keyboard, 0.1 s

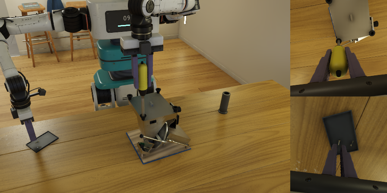R -481 711 799, 0 100 0, 52 0 -86, 9. L -8 412 739, 1 100 -1, 95 -1 31, 34. Base. Camera 753, 0 53 85, 100 0 0

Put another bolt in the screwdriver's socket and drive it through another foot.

L> d1 s1 x10
